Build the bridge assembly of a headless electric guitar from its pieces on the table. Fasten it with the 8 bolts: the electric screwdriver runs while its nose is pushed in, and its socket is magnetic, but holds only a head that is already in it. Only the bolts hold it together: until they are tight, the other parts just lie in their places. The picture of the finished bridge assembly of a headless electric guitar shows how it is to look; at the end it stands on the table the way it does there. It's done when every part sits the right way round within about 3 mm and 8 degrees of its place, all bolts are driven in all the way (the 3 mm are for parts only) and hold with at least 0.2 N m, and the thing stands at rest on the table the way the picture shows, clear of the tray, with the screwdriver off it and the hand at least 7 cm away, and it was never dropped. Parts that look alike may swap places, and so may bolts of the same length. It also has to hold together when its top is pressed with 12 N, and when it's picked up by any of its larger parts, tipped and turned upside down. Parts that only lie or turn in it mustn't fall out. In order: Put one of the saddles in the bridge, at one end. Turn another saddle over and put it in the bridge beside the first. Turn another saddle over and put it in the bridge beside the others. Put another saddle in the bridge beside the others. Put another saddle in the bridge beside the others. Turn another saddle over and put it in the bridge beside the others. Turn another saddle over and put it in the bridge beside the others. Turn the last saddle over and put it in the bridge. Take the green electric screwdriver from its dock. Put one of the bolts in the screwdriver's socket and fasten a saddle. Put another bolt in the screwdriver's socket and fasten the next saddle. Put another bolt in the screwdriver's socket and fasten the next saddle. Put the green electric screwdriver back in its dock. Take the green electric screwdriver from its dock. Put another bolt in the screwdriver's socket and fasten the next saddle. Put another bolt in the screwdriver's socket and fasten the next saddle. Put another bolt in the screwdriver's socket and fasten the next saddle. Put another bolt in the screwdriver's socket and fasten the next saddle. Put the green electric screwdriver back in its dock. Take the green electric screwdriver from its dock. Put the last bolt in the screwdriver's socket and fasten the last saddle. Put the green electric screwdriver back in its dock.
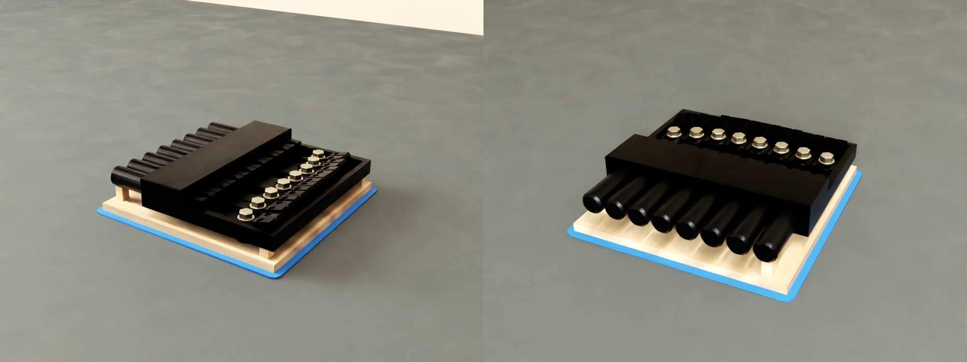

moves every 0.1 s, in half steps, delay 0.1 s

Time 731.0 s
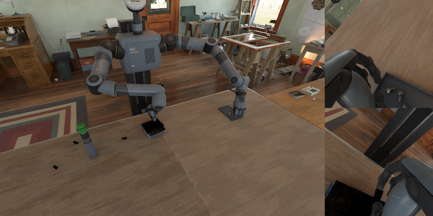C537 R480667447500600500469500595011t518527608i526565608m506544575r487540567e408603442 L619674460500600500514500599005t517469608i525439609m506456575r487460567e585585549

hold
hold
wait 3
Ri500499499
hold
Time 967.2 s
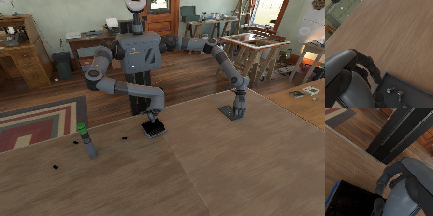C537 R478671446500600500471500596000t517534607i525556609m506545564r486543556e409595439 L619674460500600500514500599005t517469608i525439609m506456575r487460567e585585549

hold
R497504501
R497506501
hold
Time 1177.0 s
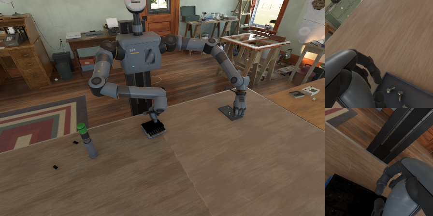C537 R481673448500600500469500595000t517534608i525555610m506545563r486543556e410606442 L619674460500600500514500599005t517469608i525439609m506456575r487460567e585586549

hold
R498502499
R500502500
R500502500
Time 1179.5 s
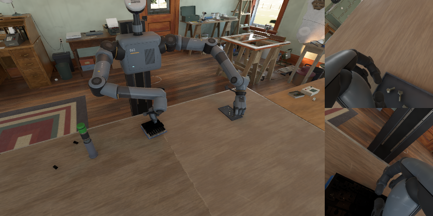C537 R481674448500600500469500595000t517534607i525555610m506545563r486543556e410606442 L619674460500600500514500599005t517469608i525439609m506456575r487460567e585586549

hold
R500502500
hold
Rt502506497
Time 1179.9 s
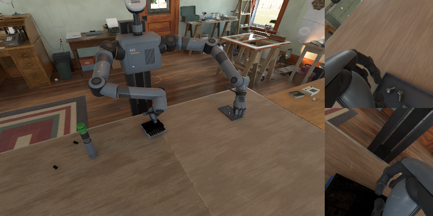C537 R481674448499600500469500595000t517534608i525555610m506545563r486543556e410606442 L619674460500600500514500599005t517469608i525439609m506456575r487460567e585586549

Rt501503499i500497499
Rt500499500i500501500
hold
Rt500498500i500502500
Rt500497500i500503500
Rt500497500i500504501
Rt500499500i500504501
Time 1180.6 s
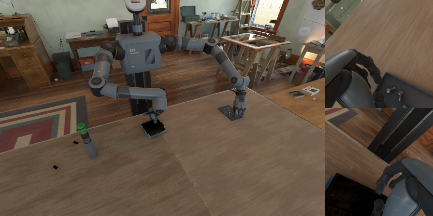C537 R481674448500600500469500595002t517532607i525557609m506545563r486543556e410606442 L619674460500600500514500599005t517469608i525439609m506456575r487460567e585586549

Ri500504501
hold
R500500500i500503501
R500494500
R500486500
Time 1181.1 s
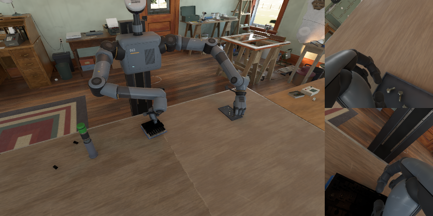C537 R481674448499600500469500595005t517531608i525560609m506545563r486543556e410606442 L619674460500600500514500599005t517469608i525439609m506456575r487460567e585586549

R505476502t500496500i500506500m500499505r500498504
R513466506i500504499m500498507r500497506
R512472503m500498508r500498507
R506486501m500500506r500499506
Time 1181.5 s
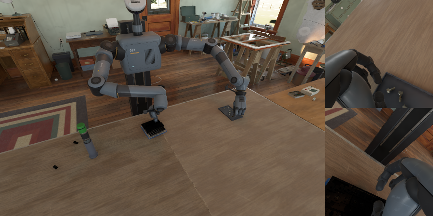C537 R482669449500600500469500595009t517528607i526565610m506543568r487541560e411605442 L619674460500600500514500599005t517469608i525439609m506456575r487460567e585586549

Rm500501504r500500504
Rm500501503r500500503
hold
hold
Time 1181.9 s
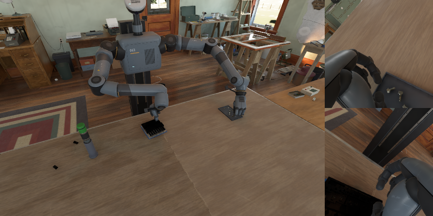C537 R483668449500600500469500595011t517527607i526565609m506544575r487541566e411604442 L619674460500600500514500599005t517469608i525439609m506456575r487460567e585586549

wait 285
L500500500
R500502500e502492501 L500502500
hold
Re504482506 Le498488490
Re506476507 Le497484488
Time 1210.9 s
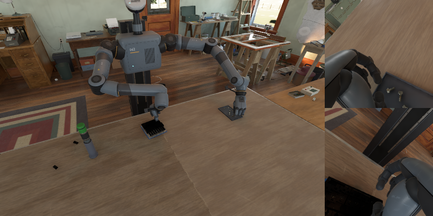C537 R483668448500600500469500595011t517527607i526565609m506544575r487541566e412603442 L620674460500600500514500599005t517469608i525439609m506456575r487460567e585585549

Re507472510 Le496482485
Re507478510
R499500502e506480507 L500500500
hold
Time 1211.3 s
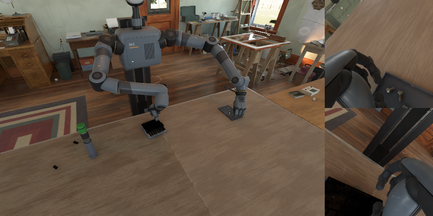C537 R483668449499600500469500595011t517527608i526566609m506544575r487541566e413598443 L619674460499600500514500599005t517469608i525439609m506456575r487460567e584582546

R500498500e503486503 L500498500e496492494
hold
hold
L497502501
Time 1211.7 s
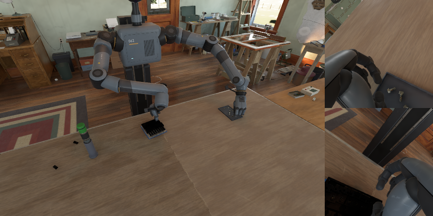C537 R483668449500600500469500595011t517527608i526566609m506544575r487541566e414595444 L620673459500600500514500599005t517469608i525439609m506456575r487460567e583580544

hold
hold
hold
hold
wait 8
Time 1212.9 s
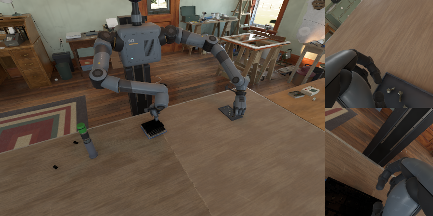C537 R483668449500600500469500595011t517527608i526566609m506544575r487541566e414595444 L619674460500600500514500599005t517469608i525439609m506456575r487460567e583580544

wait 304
R498486499
R495462498
R485438494500504500500
R471422487500508500500
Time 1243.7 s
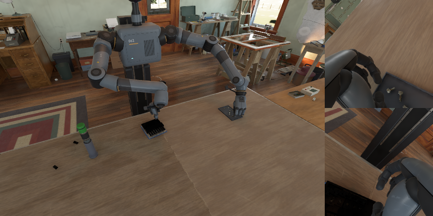C537 R482662448500600500469500595011t517527608i526566609m506544575r487541566e413594443 L620674460500600500514500599005t517469608i525439609m506456575r487460567e583580544

R455416482500510500500
R444418479500512500500e433454492
R433424475502514501500
R424430469502516501500
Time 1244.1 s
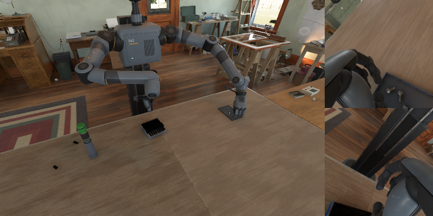C537 R472645445500600499477501597011t517527608i526566609m506544575r487541566e400586441 L619674460500600500514500599005t517469608i525439609m506456575r487460567e583580544

R416450467502518501500
R408470466502520501500
R402486463502522501500e420466528
R401494461502522501500
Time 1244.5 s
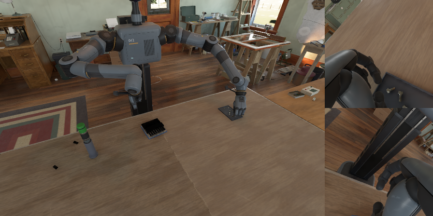C537 R454635438500600500491500600011t517527608i526566609m506544575r487541566e383578444 L619674460499600500514500599005t517469608i525439609m506456575r487460567e583580544

R403498462501522503500
R402500463501522503500
R401500463500522500500
R401500463500522500500
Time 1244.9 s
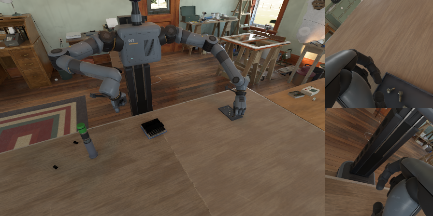C537 R433635429500600500508500600011t517527608i526566609m506544575r487541566e367571452 L619674460500600500514500599005t517469608i525439609m506456575r487460567e583580544

R401500461499522502500e461466533
R403498462499522502500
R406498461500522500500
R405500462502522501500
